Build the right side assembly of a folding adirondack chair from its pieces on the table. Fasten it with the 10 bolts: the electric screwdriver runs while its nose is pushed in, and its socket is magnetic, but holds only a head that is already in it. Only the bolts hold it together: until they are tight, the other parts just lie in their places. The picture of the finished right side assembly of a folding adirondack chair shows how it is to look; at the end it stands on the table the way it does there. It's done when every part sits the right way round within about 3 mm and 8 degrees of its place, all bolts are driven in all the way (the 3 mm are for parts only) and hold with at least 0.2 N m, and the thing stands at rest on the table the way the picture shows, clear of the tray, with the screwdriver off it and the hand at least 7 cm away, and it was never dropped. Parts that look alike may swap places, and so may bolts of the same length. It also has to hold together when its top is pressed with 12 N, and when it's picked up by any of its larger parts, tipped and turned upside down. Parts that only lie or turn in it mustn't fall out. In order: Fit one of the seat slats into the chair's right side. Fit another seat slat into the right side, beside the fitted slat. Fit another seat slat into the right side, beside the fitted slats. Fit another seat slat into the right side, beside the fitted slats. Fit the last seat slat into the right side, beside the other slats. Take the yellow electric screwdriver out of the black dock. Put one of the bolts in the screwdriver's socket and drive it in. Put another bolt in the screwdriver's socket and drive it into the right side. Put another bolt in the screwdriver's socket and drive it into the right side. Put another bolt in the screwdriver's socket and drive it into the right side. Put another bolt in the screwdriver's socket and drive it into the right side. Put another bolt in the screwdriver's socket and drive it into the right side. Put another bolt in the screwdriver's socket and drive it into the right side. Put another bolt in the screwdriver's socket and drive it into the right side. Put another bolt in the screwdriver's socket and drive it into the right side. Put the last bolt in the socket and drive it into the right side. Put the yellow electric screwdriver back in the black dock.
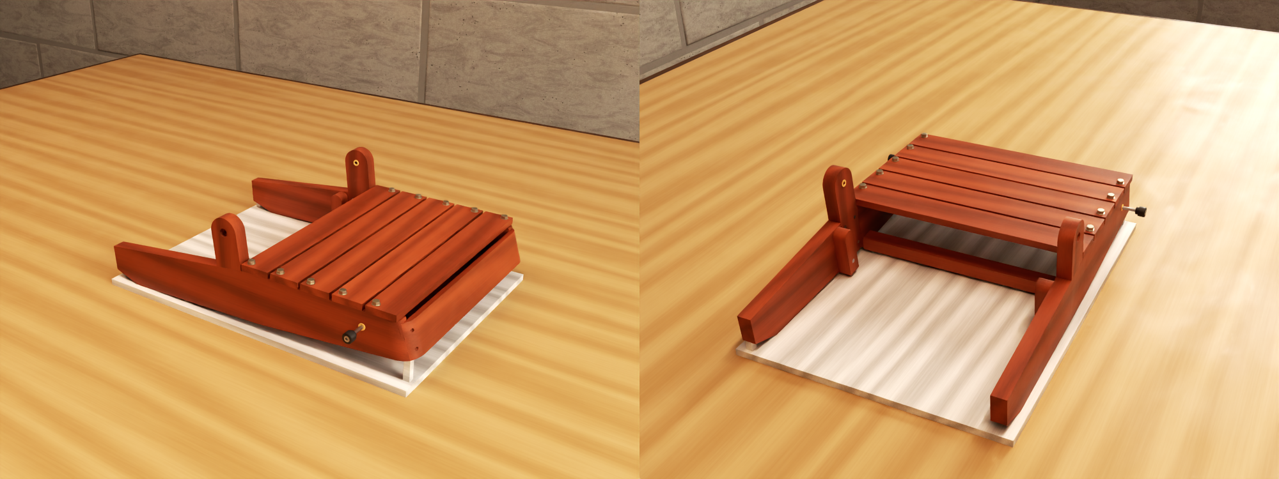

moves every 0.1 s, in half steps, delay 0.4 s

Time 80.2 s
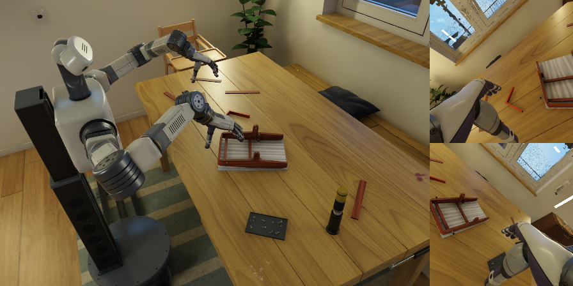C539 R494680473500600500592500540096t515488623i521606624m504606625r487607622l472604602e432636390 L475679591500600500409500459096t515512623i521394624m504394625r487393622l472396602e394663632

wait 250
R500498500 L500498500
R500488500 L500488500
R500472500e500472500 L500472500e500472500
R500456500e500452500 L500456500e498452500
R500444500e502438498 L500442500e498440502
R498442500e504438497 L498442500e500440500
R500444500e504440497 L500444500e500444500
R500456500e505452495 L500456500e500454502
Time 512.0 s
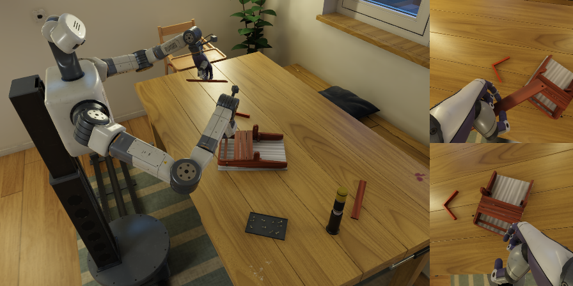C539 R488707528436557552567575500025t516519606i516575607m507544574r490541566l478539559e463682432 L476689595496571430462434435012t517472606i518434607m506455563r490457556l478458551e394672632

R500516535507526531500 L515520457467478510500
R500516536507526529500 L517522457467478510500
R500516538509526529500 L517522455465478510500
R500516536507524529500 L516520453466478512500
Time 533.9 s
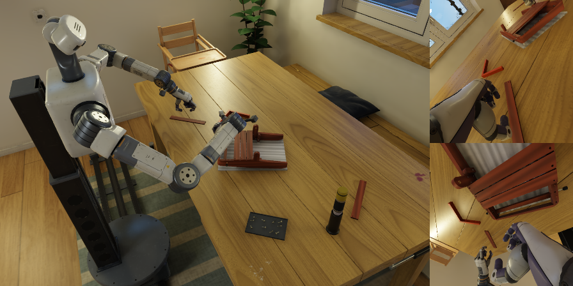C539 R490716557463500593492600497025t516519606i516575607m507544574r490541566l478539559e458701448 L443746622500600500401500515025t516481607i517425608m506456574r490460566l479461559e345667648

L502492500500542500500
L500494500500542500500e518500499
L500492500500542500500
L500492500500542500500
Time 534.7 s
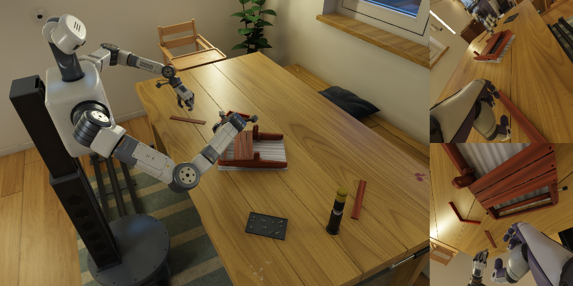C539 R490716557463500593492600497025t516519606i516575607m507544574r490541566l478539559e458700448 L443742622500600501425500566025t516481607i517425608m506456574r490460566l479461559e350667648

L502492500500540502500
L502492500500540500500
L500494502500542500500
L500494500500542500500
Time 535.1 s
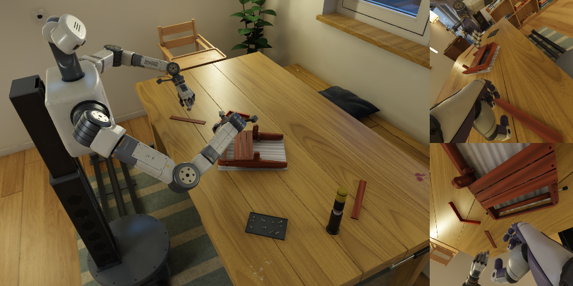C539 R490716557463500593492600497025t516519606i516575607m507544574r490541566l478539559e458700448 L443741622501600501446500584025t516481607i517425608m506456574r490460566l479461559e355669647

L502492500500540502500e539498493
L502492500500540502500
L500492500500542502500
L500492500500540500500
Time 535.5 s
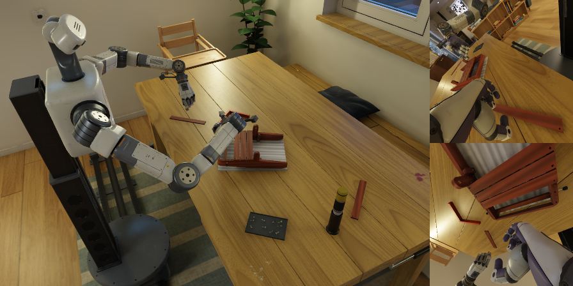C539 R490716557463500593492600497025t516519606i516575607m507544574r490541566l478539559e458700448 L443740622501600500473500596025t516481607i517425608m506456574r490460566l479461559e361671646

L500492500500540500500
L502494500500536500500
L500496500500532502500
L500496500500524500500
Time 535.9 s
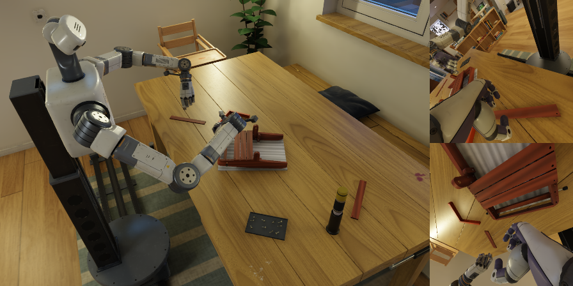C539 R490716557463500593492600497025t516519606i516575607m507544574r490541566l478539559e458701448 L443738622500600500501500600025t516481607i517425608m506456574r490460566l479461559e369671645

L500498500500514500500
L500498500500506500500
L500500500
hold
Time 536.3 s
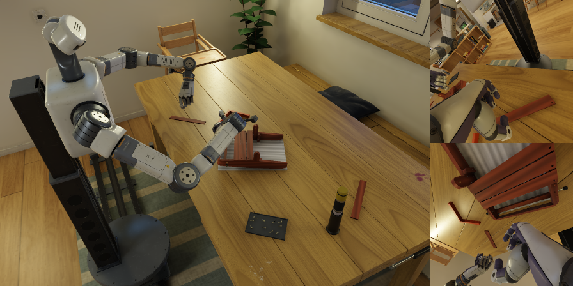C539 R490716557463500593492600497025t516519606i516575607m507544574r490541566l478539559e458701448 L443737622501600500526500597025t516481607i517425608m506456574r490460566l479461559e375671643

hold
hold
hold
hold
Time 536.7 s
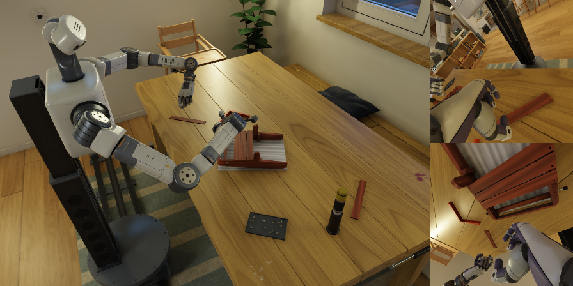C539 R490716557463500593492600497025t516519606i516575607m507544574r490541566l478539559e458701448 L443737622500600500532500595025t516481607i517425608m506456574r490460566l479461559e377671642

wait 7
L500504500500502500500
L500514500
L500530500500502500500e509504494
L502552500500502500500
L504568501500504500500
L502576502500506500500
L503570504
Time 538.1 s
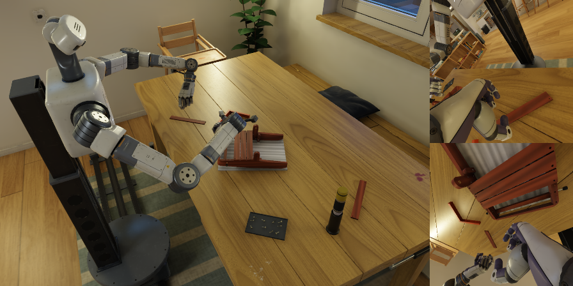C539 R490716557463500593492600497025t516519606i516575607m507544574r490541566l478539559e458701448 L443738622500600500533500594025t516481607i517425608m506456574r490460566l479461559e377672642

L502556502
L502542500502502500500
L500530498
L498524498
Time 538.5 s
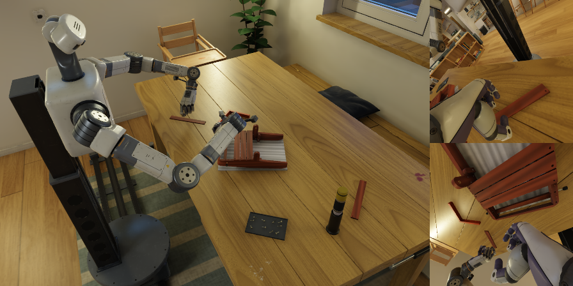C539 R490716557463500593492600497025t516519606i516575607m507544574r490541566l478539559e458700448 L444751623500600500536500593025t516481607i517425608m506456574r490460566l479461559e380676639

L500516500
L502512500
L500508498
L500508500
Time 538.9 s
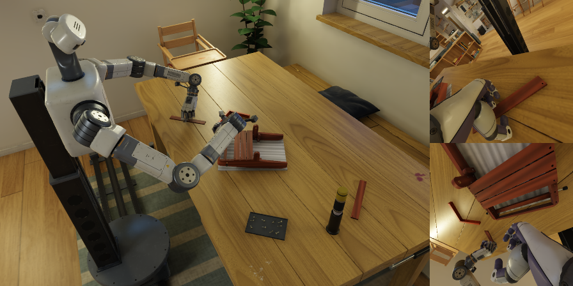C539 R490716557463500593492600497025t516519606i516575607m507544574r490541566l478539559e458700448 L444760623500600500537500593025t516481607i517425608m506456574r490460566l479461559e383681636

hold
L500506500
Li499500501
hold
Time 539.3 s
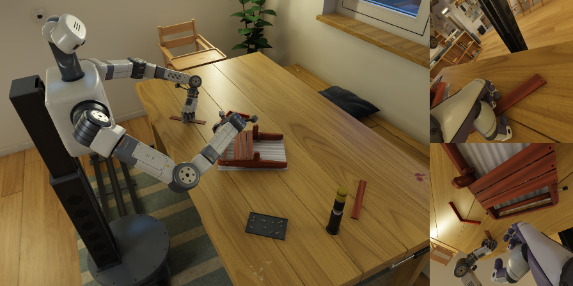C539 R490716557463500593492600497025t516519606i516575607m507544574r490541566l478539559e458700448 L444762622500600500537500593025t516481607i517426607m506456574r490460566l479461559e384682635

Li499499501
hold
L500506502
Lt500498500i499501502
Li500502501
L500508500t500495499i500505499m500500498r500500498l500499498
Lt500492498i501508498m500500497r500500497l500500497
Lt500492498i501509498m500500497
Lt501493499m500500497r500500497l501500498
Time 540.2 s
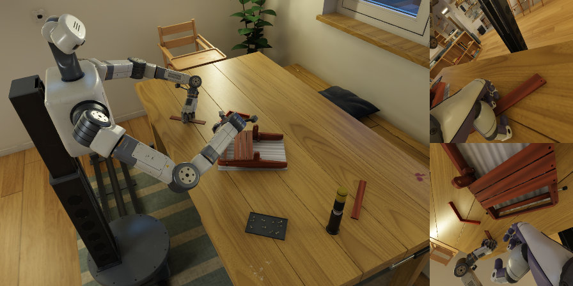C539 R490716557463500593492600497025t516519606i516575607m507544574r490541566l478539559e458700448 L444762622500600500537500593024t516480606i516426607m506456574r490460566l479461559e384682635

Lt501494499i500505499m500500497r500500497l501499498
Lt501494500m500500497l501499498
Lt501493499i500505499m500500497r500500497l500500498
Lt501492499i501506499m500500497l500500498
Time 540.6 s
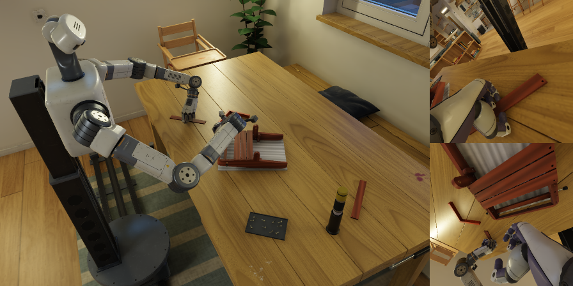C539 R490716557463500593492600497025t516519606i516575607m507544574r490541566l478539559e458700448 L444762623500600500537499593014t516474604i518434605m506456571r490460563l479461557e384682635

Lt501492498i501507498m500500497r499500497l500500498
Lm500500497r499499498l500499498
Lm500500497
Lm500499498r500499499l500499499
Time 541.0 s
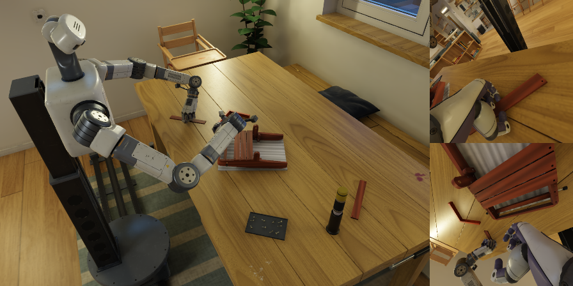C539 R490716557463500593492600497025t516519606i516575607m507544574r490541566l478539559e458700448 L444762623501600501537499593012t516473605i518434606m506456567r491460560l479460554e384682635

L498506498r500499499l500499499
Lr500499499
Lr500499499
Lr500499499
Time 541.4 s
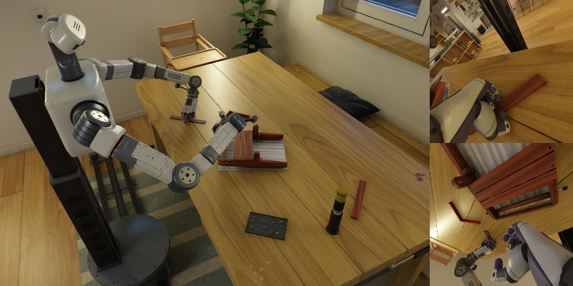C539 R490716557463500593492600497025t516519606i516575607m507544574r490541566l478539559e458700448 L444762623501600501537499593012t516472606i518434606m506456564r490459557l479459552e384682635

Lr500499499
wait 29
R502500500498498498500 L498504498
R506498499497498494500 L498500498
R512494498496494489500 L498492498
R517490495495492481500 L500482498
R525486492493488473500 L502472500e496480511
R530486487490486467500 L502466500
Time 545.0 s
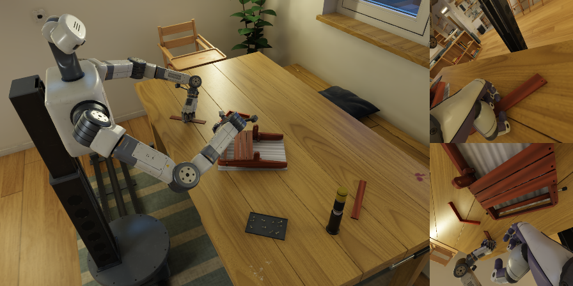C539 R490716557463501593493600496025t516519606i516575607m507544574r490541566l478539559e458700448 L444762623501600500537499593013t516472606i518434607m506455563r490457556l478458551e384682635

R532486486490484465500 L503464495500496500500
R532484486490484465500 L506466489498492500500
R533484488490484465500 L515470479498486498500
R533484488488484464500 L521474470498478498500
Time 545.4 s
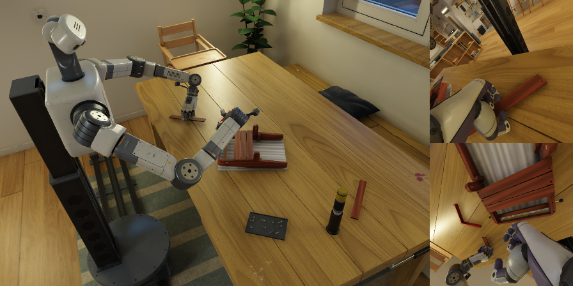C539 R494714556458510590508599493025t516519606i516575607m507544574r490541566l478539559e460697449 L444758622500600500537499593012t517472606i518434607m506455563r490457556l478458551e383680636

R533484488488484464500 L529478457496470499500t500493497
R532482486490484463500 L536482447496466499500
R533482488490484465500 L541484444495462497500
R531484489490484465500 L543484444495460497500e498498502
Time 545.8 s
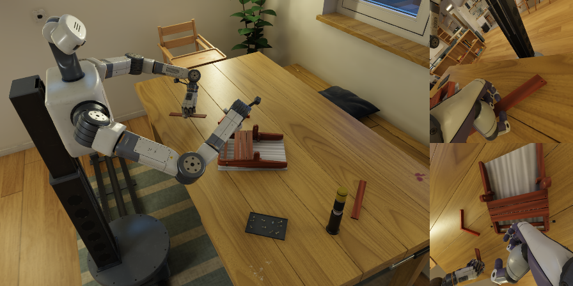C539 R500712553452527584533594488025t516519606i516575607m507544574r490541566l478539559e464691450 L446752620501600500530500595012t517472606i518434607m506455563r490457556l478458551e381677638

R531484491490484463500 L542484446495460497500
R529484489490484463500 L542486446495460497500
R529482489490484463500 L542484446495462497500
R529482489490484463500 L542484446495462495500
